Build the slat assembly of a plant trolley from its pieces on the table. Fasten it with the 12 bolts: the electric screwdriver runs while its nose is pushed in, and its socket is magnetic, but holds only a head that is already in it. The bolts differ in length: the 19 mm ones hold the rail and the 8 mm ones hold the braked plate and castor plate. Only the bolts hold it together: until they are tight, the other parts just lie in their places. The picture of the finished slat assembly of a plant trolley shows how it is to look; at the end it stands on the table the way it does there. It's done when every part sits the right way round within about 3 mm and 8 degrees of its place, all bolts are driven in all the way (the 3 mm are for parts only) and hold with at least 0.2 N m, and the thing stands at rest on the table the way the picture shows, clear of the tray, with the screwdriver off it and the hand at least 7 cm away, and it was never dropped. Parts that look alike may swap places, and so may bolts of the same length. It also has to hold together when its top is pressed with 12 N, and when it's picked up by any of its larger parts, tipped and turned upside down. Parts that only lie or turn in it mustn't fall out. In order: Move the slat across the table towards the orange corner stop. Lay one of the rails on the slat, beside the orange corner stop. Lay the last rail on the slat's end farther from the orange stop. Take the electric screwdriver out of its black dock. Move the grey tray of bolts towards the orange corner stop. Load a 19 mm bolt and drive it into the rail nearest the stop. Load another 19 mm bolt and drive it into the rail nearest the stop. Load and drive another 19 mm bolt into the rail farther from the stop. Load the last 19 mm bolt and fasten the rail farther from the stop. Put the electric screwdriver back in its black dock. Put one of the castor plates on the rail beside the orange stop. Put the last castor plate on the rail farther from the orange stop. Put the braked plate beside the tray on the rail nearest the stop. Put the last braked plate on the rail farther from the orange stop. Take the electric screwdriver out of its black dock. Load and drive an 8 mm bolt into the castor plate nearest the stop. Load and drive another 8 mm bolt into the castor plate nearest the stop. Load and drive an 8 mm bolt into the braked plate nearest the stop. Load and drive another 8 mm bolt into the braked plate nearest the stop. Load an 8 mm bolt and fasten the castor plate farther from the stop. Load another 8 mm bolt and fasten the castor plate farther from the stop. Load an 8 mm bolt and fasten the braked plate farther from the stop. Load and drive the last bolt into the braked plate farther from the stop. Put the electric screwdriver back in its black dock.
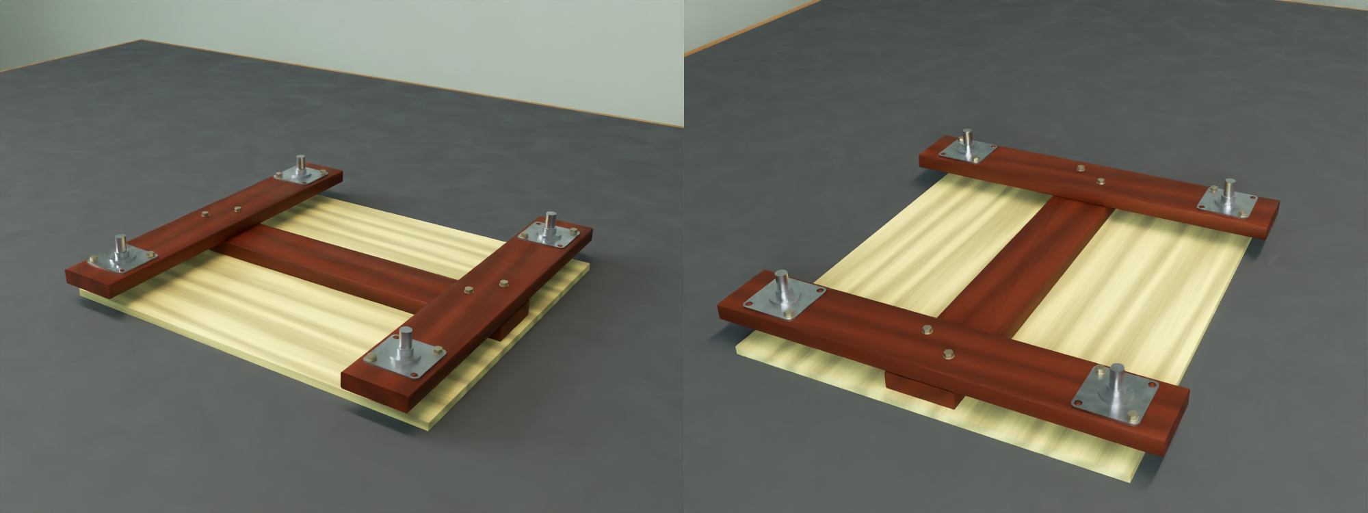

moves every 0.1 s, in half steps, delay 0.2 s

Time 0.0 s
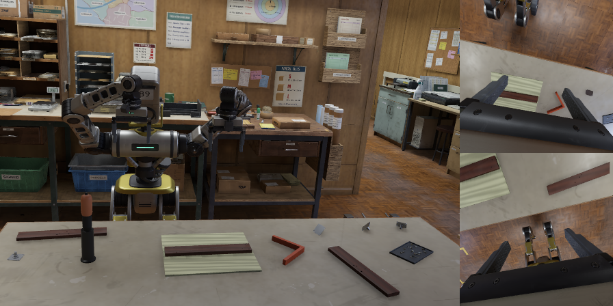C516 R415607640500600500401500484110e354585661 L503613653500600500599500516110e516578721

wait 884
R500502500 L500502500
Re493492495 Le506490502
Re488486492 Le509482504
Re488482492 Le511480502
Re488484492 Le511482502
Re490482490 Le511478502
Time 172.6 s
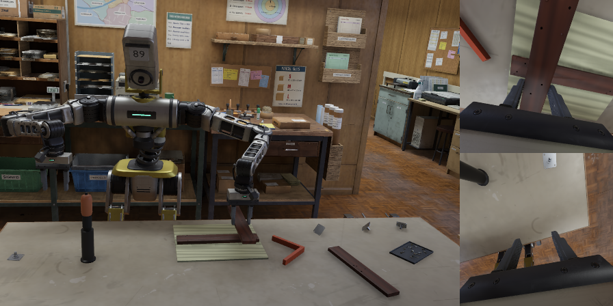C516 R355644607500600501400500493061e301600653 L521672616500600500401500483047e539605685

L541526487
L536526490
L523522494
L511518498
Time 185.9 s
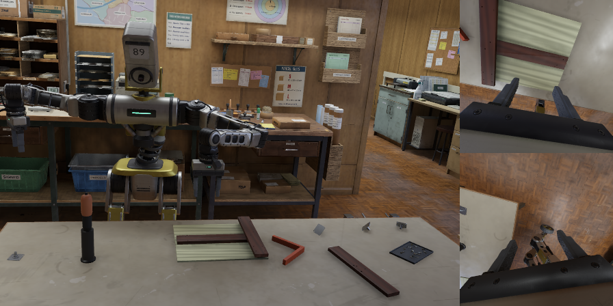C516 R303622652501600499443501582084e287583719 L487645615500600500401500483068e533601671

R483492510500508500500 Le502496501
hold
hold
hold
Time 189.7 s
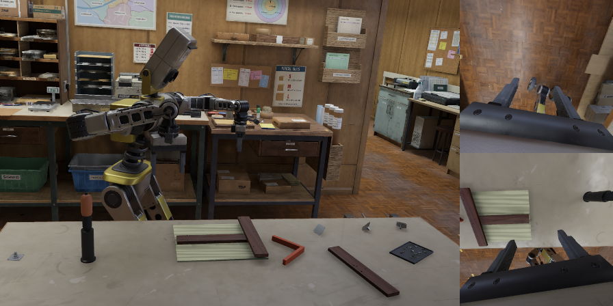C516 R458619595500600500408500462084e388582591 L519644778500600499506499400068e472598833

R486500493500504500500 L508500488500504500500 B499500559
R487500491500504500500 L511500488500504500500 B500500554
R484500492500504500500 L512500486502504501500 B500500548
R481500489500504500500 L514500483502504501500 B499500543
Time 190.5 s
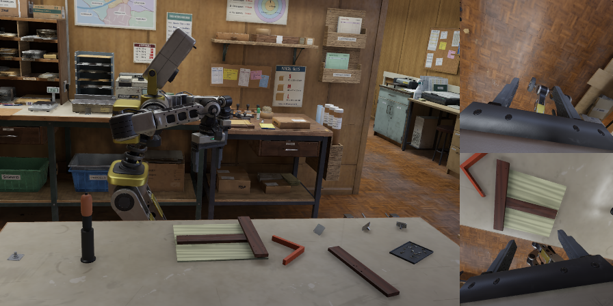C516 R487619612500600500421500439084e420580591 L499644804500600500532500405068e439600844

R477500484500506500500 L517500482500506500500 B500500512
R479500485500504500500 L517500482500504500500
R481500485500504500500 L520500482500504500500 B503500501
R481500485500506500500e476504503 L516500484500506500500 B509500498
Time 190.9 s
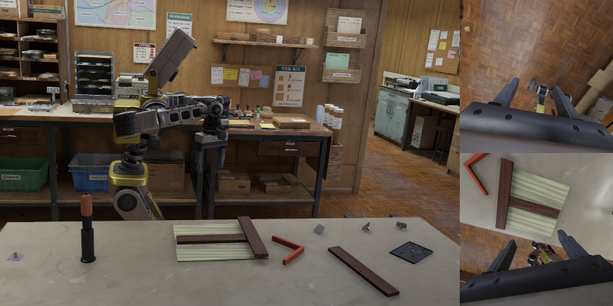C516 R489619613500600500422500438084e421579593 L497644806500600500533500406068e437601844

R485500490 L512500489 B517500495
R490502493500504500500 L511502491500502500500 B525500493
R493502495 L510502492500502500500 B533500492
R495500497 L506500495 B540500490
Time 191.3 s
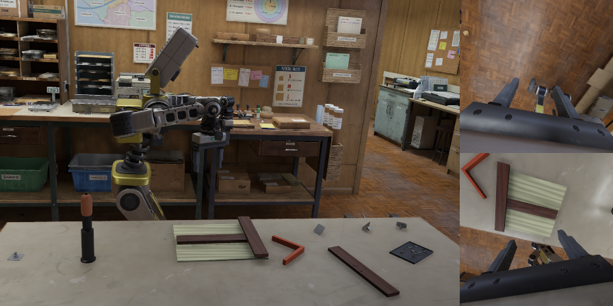C516 R488619610500600500419500441084e419579595 L504644803500600500529500404068e445601842

R496500495 L506502495500502500500 B546499488
R495500494502502501500 L506502495 B551499486
R493500495 L506500495500502500500 B557499485
R494500498500502500500 L505500496500502500500 B562499484
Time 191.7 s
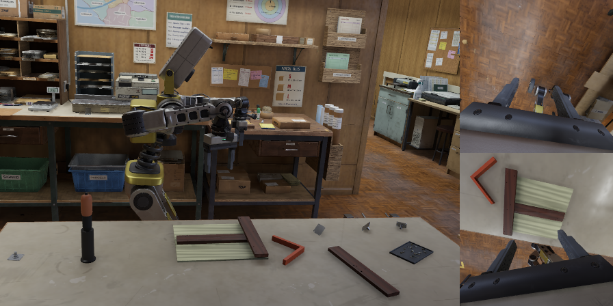C516 R499619611500600500417500444084e430578598 L524644802500600500525500403068e467601844

L504500498 B565499483
R497500498499502502500 L504500498500502500500 B568499482
L502500497 B571499481
R497500498 B572499481
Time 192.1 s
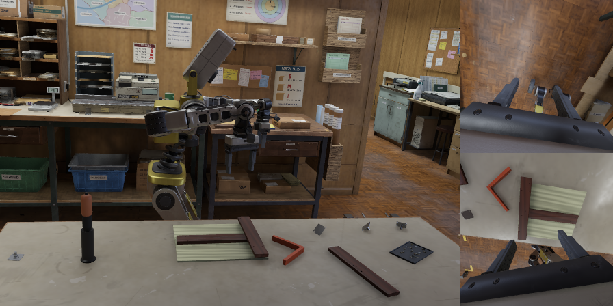C516 R519619610500600501414501450084e448578603 L555644800500600500520500402068e500601845

B572499481
L501500498 B572498481
B571498481
L501500498 B569499481
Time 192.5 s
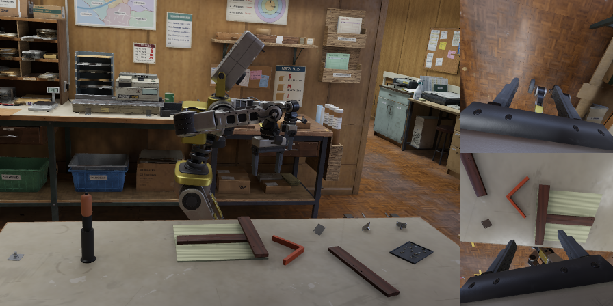C516 R542619610500600500411500455084e471578607 L590644797500600500513500401068e537601845

L497500501 B566499482
R502500501 L496500502 B562499484
R504502501 L498500503 B557499485
R504500501 L498498503500498500500 B552500486
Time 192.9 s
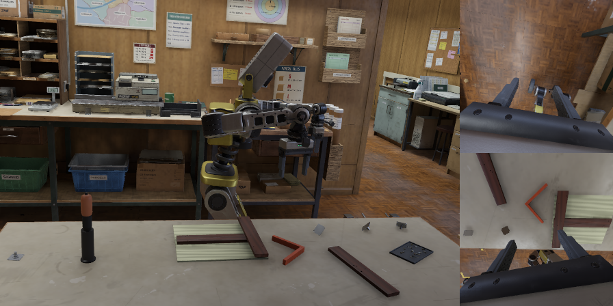C516 R565619608500600500408500460084e494578609 L624644792500600500508500400068e574602843

R503498502500498500500 L497498505 B546500487
R503500502 L497500505 B540500489
R504500501 L495500504 B533499491
R506500502501498498500 L494498505500498500500 B526499494
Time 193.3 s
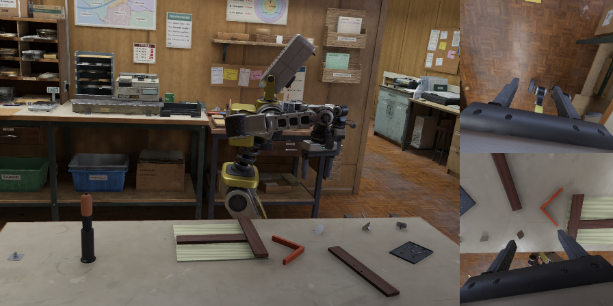C516 R584619606500600500407500464084e513578609 L649644788500600500504500400068e601601841

R506500502 L494498505 B518500496
R507500505500498500500 L494500508500498500500 B510500497
R507498505 L494500508
R503500502498498499500 L497498505498498499500
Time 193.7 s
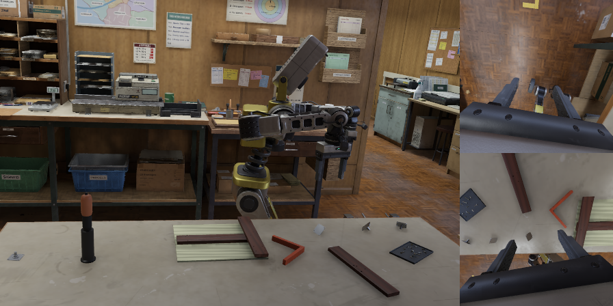C516 R595619605500600501407500464084e524578608 L661644786500600500503500400068e614601839

R504500501 L497498505
L498500503
hold
hold
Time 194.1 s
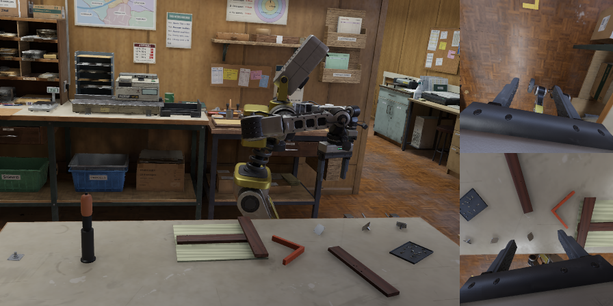C516 R596619605500600500407500464084e525578608 L661644787500600499504499400068e613601840

hold
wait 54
R500502500
R503510495
R507524490
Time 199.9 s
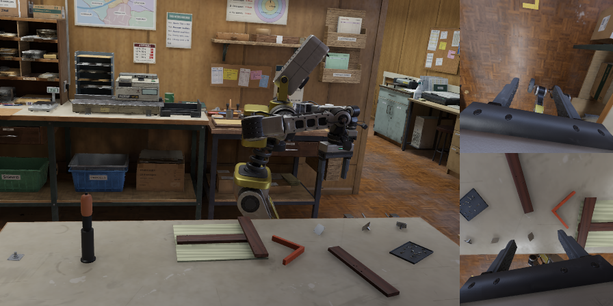C516 R596619605500600500407500464084e525578607 L661644787500600499504499400068e613601841

R514544480
R522562471500498500500
R529574461
R532582454
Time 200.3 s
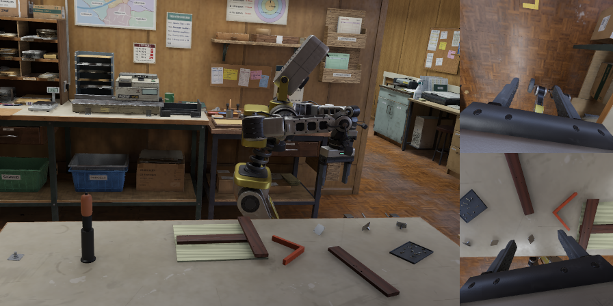C516 R598624603500600500407500464084e526578607 L661644787500600499504499400068e613601841

R533584452500498500500
R533584455
R534586458498498499500
R534586458
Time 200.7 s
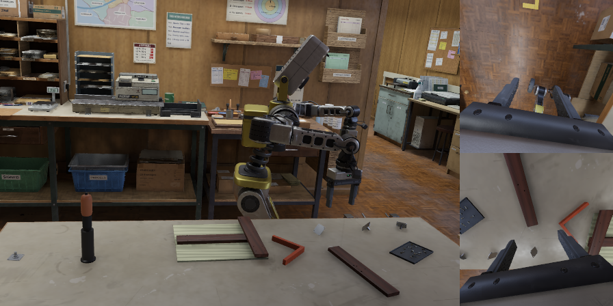C516 R604641594500600501407500462084e533579603 L661644787500600499504499400068e613601841

R532588457498498499500
R530588455
R528578459
R524564465
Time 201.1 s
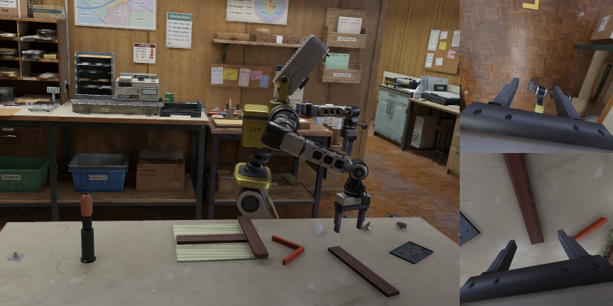C516 R611660585500600500408500461084e545583599 L661644787500600499504499400068e613601841

R517544475498498499500
R513528485
R507512493
hold
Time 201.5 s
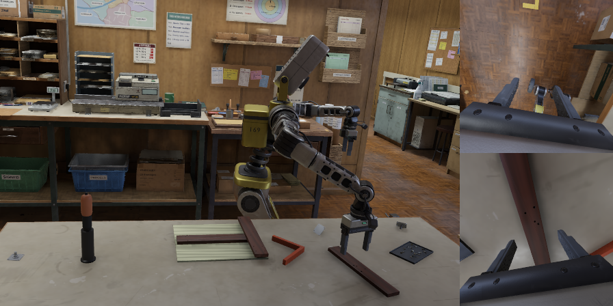C516 R616674577500600500408500460084e555588598 L661644787500600499504499400068e613601841

hold
hold
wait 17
R501506498
R503514499
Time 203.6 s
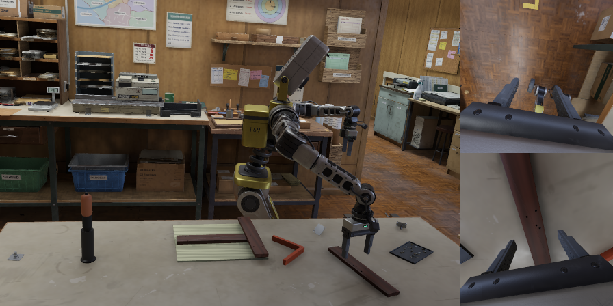C516 R617676576500600499408500460084e556588597 L661644787500600499504499400068e613601841

R502524501
R502534501501500498500
R501536498
R501534498
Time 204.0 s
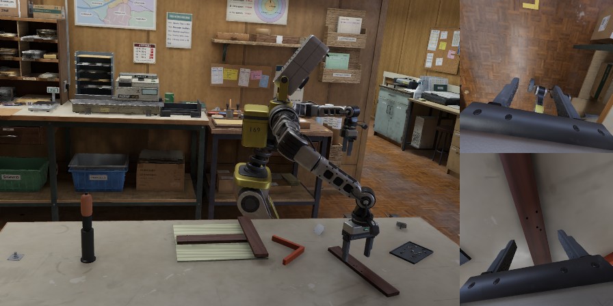C516 R618679576500600500408500460084e557589597 L661644787500600499504499400068e613601841

R500524500
R501514503
R500506500500502500500
hold
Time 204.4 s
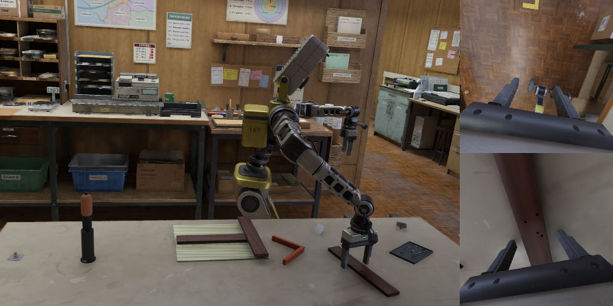C516 R618686576501600500408501460084e560591597 L661644787500600499504499400068e613601841

hold
R500500500500500500472
hold
hold
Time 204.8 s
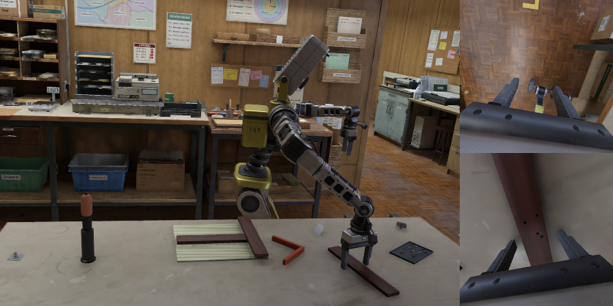C516 R618686576501600500408501461083e561592597 L661644787500600499504499400068e613601841

hold
R500500500500500500472
hold
R498500499500500500490
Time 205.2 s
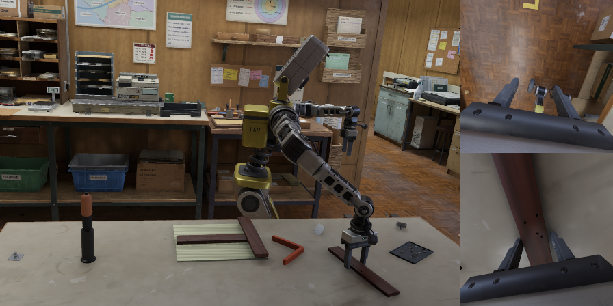C516 R618686576501600500408501461047e561592597 L661644787500600499504499400068e613601841

R500500500500500500490
R500500500500500500490
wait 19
R500498500
R501488498
R501476498
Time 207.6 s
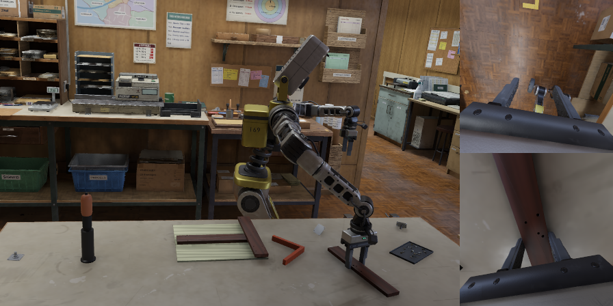C516 R618686576501600500408501461048e561592597 L661644787500600499504499400068e613601841

R504458505500498500500
R506442516500496500500
R511438534500490500500
R516446555500484500500
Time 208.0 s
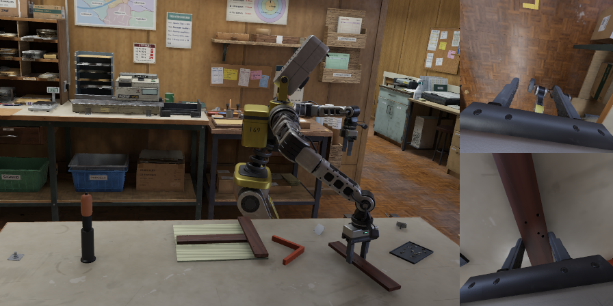C516 R618680577501600500409501460048e559590597 L661644787500600499504499400068e613601841

R522462578500478500500
R523474593500476500500
R523478598502474501500
R523478598502472501500
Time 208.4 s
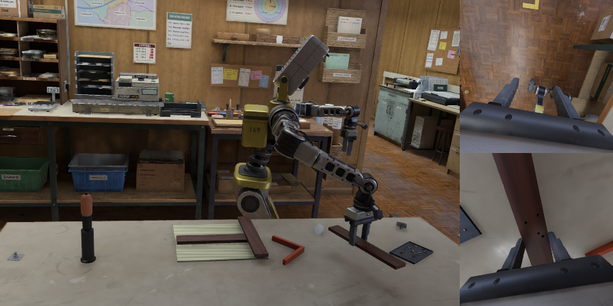C516 R622670590501600500415501448048e555587597 L661644787500600499504499400068e613601840

R526478597500472500500
R530478598500472500500
R529476600500472500500
R525474602500474500500
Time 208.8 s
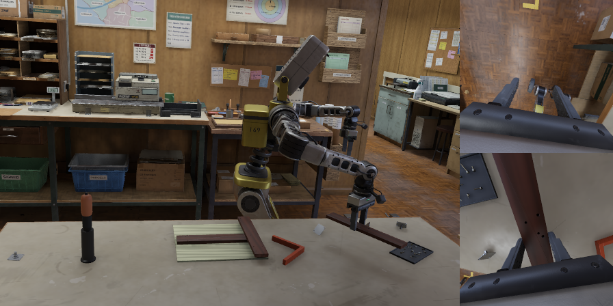C516 R627665611501600500427501432048e558589597 L661644787500600499504499400068e613601840

R526472600500474500500e557514505
R527472598502472501500 Le500500500
R528474594500472500500e573514514
R528474594500472500500
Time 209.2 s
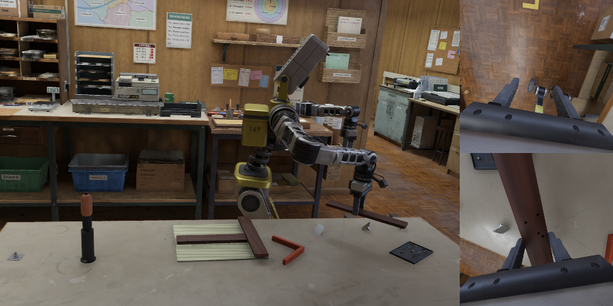C516 R633659633500600500442500419048e569593598 L661644787500600499504499400068e613601841

R526470593500472500500
R521474597502474501500e582508529
R521474597500474500500
R523474598500472500500
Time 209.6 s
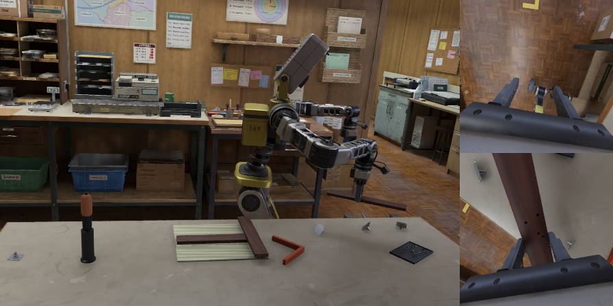C516 R639653653500600500460500408048e585596602 L661644787500600499504499400068e613600841

R523474601501472498500
R522474600501474498500
R518476590500476500500e573494560
R516480576500480500500
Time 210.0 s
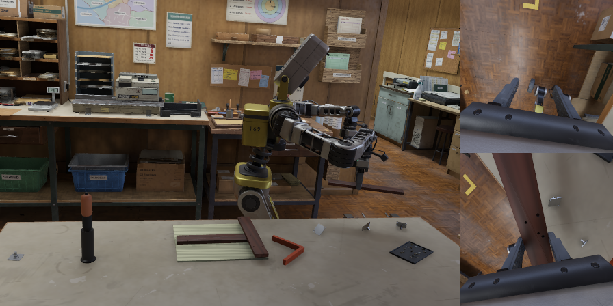C516 R644648674500600500480500402048e604598611 L661644787500600499504499400068e613600841

R512486554500486500500
R507490532501490498500
R504494515
hold
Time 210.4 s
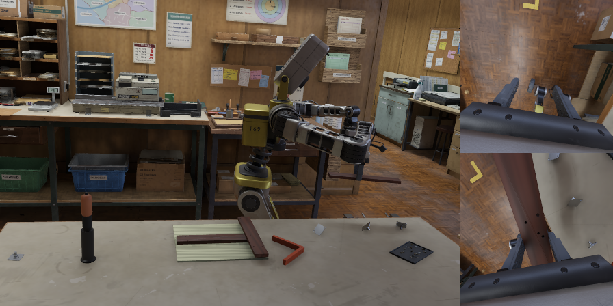C516 R647644689500600500493500400048e617597623 L661644787500600499504499400068e613600841

R500500500
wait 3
B499500500
L499500502 B494500502
R501498503 L498500503 B487500505
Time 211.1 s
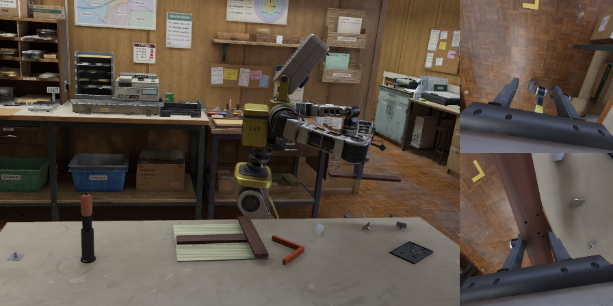C516 R647644690500600500494500400048e618597624 L661644787500600499504499400068e613600841

R501498506500498500500 L494498505500498500500 B478500507
R502498508 L494498508 B470500509
R502498508500498500500 L493500510500498500500 B462500512
R502498508500498500500 L493500510500498500500 B456499515
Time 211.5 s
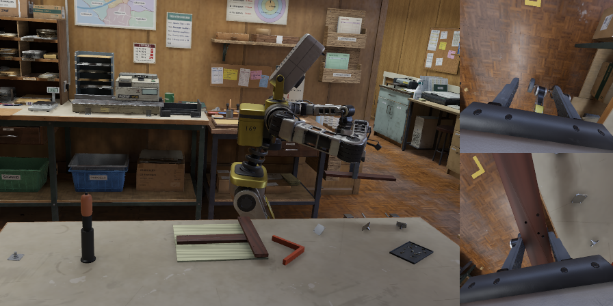C516 R641644693500600500496500400048e615597626 L653644790500600499506499400068e606600842

R500498507 L493500510500498500500 B450499516
R501500506501498498500 L494498505500498500500 B444499518
R501500506 L494498505 B439499519
R500498507500498500500 L494500508500498500500 B435499521
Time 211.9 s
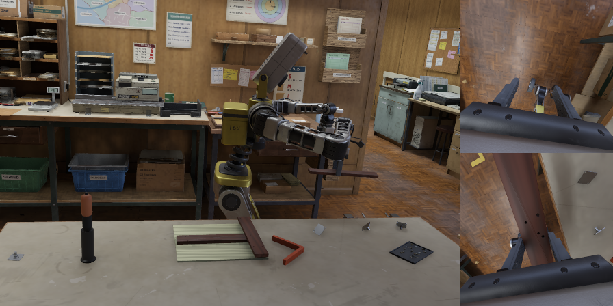C516 R624644699500600500502500400048e602597631 L629644797500600499512499401068e581600846

R500498507500498500500 L495500507 B432499522
R501498506 L497500505500498500500 B430498523
R501498503 B429498523
L497500501 B428498523
